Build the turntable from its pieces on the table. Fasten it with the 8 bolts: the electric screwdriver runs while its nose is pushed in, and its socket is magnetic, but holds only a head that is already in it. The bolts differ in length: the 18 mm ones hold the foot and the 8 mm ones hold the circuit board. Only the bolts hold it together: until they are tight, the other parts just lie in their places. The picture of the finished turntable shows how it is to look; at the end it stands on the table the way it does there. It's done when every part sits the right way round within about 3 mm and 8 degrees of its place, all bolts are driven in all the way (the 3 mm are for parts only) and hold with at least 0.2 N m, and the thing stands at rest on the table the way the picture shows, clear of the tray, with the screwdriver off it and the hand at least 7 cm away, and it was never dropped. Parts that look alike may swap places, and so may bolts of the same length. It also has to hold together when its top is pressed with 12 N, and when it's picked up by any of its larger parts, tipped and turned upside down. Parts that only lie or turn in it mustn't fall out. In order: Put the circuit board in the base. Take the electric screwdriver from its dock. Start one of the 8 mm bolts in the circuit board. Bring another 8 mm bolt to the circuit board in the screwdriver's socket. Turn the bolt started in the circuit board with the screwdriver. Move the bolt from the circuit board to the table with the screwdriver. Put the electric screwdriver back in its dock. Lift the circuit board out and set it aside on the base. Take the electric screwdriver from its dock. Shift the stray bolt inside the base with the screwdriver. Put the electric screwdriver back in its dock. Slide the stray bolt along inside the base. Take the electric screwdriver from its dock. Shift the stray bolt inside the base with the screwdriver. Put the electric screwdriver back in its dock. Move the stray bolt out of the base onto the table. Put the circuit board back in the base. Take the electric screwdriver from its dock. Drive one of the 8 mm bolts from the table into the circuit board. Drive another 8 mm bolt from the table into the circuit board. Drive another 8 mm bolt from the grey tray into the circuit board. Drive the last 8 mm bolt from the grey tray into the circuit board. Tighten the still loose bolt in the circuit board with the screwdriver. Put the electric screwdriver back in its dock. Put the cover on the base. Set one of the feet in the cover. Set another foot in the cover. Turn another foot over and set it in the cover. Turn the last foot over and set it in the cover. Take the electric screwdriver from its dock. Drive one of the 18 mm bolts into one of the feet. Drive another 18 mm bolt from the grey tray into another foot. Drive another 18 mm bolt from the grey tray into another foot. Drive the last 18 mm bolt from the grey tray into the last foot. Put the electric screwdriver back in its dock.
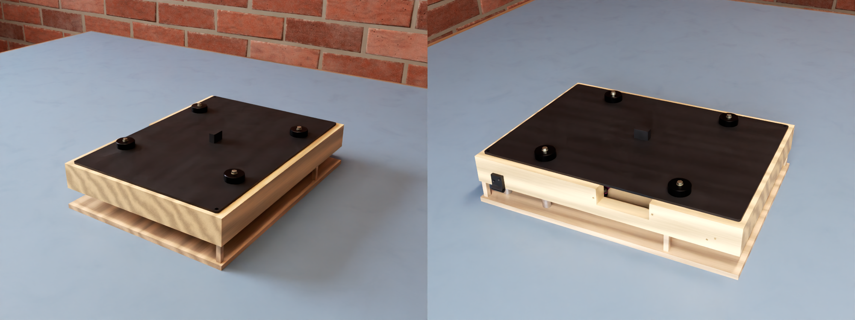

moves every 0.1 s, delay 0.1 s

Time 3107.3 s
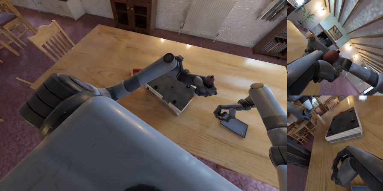C562 R609644284446541426439541568000t518538607i524550609m506544568r487542560e607582236 L565584292510498401401501490000t538442605i524463571m506464570r488468565e454611306 E535562

R488497503489528508500 Li501491486m501492488r500490490
R488497503490528510500e507508466 Li501491486m501492488r500490491
R488499502491528511500 L500499499i501491486m501492489r500490491
R487499502492528512500 L503496497i501491486m501492488r500490491
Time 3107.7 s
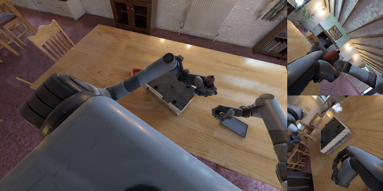C562 R603642287415520452465546581000t518538607i524550609m506544568r487542560e610585223 L565584292510498401401501490000t538442605i524463571m506464570r488468565e454611306 E535562

R487498501493529513500 L507492495i500491485m501492488r500490490
R486497500495529514500 L516486489i500491485m501492488r500490490
R485497500497529514500 L524481483i500491486m501492488r500490491
R484497499498529514500 L530477480i501491486m501492489r500490491
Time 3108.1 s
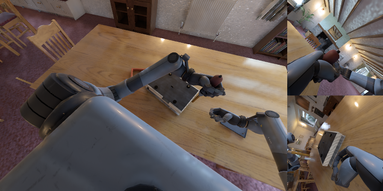C562 R596639290400498492492549587000t518539607i524550609m506544568r487542560e608590202 L572578288510498400400501490000t538442605i524463571m506464570r488468564e460610308 E535562

R482498499499529515500e485506451 L534474478i500491486m501492489r500490491
R481497500501527514500 L532475478i500491486m501492488r500490491
R482497500502525513500e471514460 L529477479i500491486m501492488r500490490
R487498499502519510500i500496497 L521482485i500491486m501492488r500490490
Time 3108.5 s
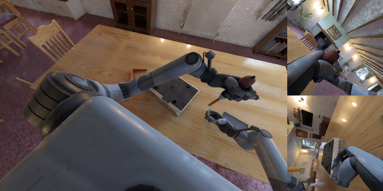C562 R589637291408477531516550585000t518539607i524550609m506544568r487542560e598595182 L586568279509498400400501491000t538442605i524463571m506464570r488468565e474606311 E535562

R491499499502513506500e477512481 L513487491i500491486m501492488r500490490
R496499500501507503500 L507493497i500491486m501492489r500490491
Li500491486m501492489r500490491
L500499500i500491486m501492488r500490491
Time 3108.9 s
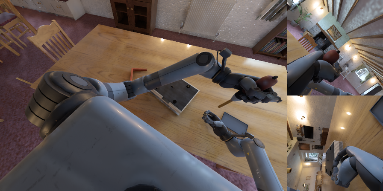C562 R587637291414471542524550583000t518539607i524550609m506544568r487542560e593598177 L590565276510498400400501490000t538442605i524463571m506464570r488468564e478605311 E535562

Li500491486m501492488r500490491
R499500500 Li500491486m501492488r500490491
Li500491486m501492488r500490490
Li500491486m501492488r500490490
Li500491486m501492488r500490490
